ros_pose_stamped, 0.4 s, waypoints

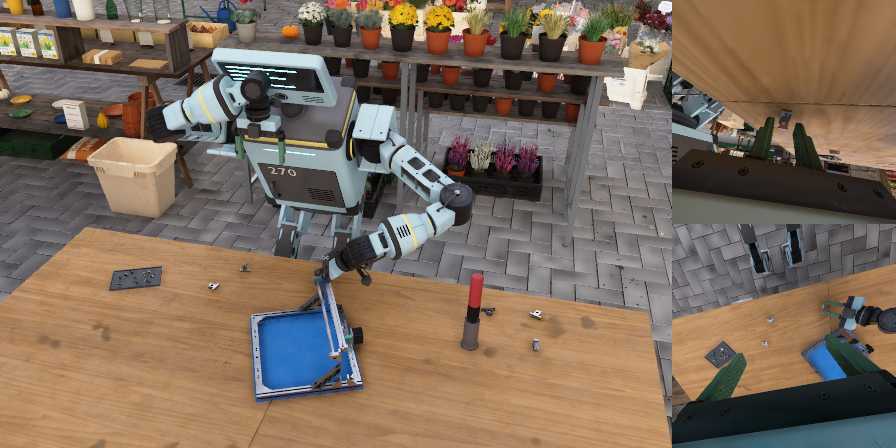R 365 -11 382, 0 -1 -100, 0 100 -1, 110. L 395 162 28, -26 -66 -71, 93 -37 1, 27. Base. Camera 1898 658 1190, -81 -24 -53, -28 96 -2
right_pose: {position: {x: 0.3653, y: -0.0113, z: 0.3825}, orientation: {x: 0.000, y: -1.000, z: 0.004, w: 0.002}}
right_gripper: {position: 0.1100}
left_pose: {position: {x: 0.3948, y: 0.1621, z: 0.0278}, orientation: {x: 0.766, y: 0.518, z: -0.313, w: 0.216}}
left_gripper: {position: 0.0272}
base: {forward: 0.0000, left: 0.0000, turn_left: 0.000}

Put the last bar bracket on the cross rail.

right_pose: {position: {x: 0.3652, y: -0.0113, z: 0.3825}, orientation: {x: 0.000, y: -1.000, z: 0.004, w: 0.002}}
left_pose: {position: {x: 0.3948, y: 0.1619, z: 0.0123}, orientation: {x: 0.766, y: 0.518, z: -0.313, w: 0.216}}
